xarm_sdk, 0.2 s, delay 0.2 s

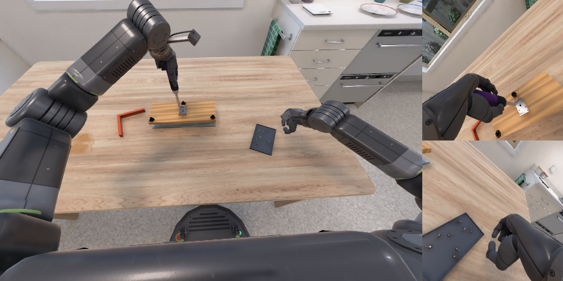R 465 -348 56, 0 0 -100, 99 -11 0, 1, tips 17 35 106, 18 59 108, 6 44 74, -10 40 66, -21 39 59. L 605 111 215, -7 7 -100, -100 -2 7, 26, tips 24 -27 124, 24 -67 126, 6 -67 126, -10 -43 56, -22 -42 51. Base. Head -3 53. Camera 110 -6 554, 53 -3 -85, -6 -100 0
right.set_servo_cartesian([465.2, -347.6, 55.7, 179.9, -0.2, 83.6])
right.set_gripper_position(10)
right.move_thumb(17.4, 35.1, 106.3)
right.move_index(18.3, 58.9, 107.7)
right.move_middle(6.1, 43.7, 74.1)
right.move_ring(-9.9, 40.2, 66.1)
right.move_little(-21.5, 39.4, 59.1)
left.set_servo_cartesian([605.4, 111.1, 214.6, 175.9, 4.0, -89.1])
left.set_gripper_position(226)
left.move_thumb(24.3, -26.6, 123.8)
left.move_index(24.4, -67.1, 125.6)
left.move_middle(5.8, -67.3, 125.5)
left.move_ring(-10.4, -42.8, 56.0)
left.move_little(-21.9, -41.9, 50.9)
base.move(0.0, 0.0, 0.0)
head.move(-3.4, 52.9)

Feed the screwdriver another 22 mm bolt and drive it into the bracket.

right.set_servo_cartesian([465.1, -347.6, 56.0, 179.9, -0.3, 83.6])
right.set_gripper_position(14)
right.move_thumb(17.4, 34.7, 106.3)
right.move_index(18.2, 59.0, 107.7)
right.move_middle(6.0, 43.7, 74.2)
right.move_ring(-9.9, 40.3, 66.3)
right.move_little(-21.3, 39.4, 59.2)
left.set_servo_cartesian([606.3, 110.2, 213.6, 175.6, 4.2, -89.2])
left.set_gripper_position(307)
left.move_thumb(14.2, -21.2, 124.8)
left.move_index(24.4, -70.7, 125.6)
left.move_middle(5.8, -71.7, 125.5)
left.move_ring(-10.4, -40.6, 63.7)
left.move_little(-21.4, -40.1, 55.6)
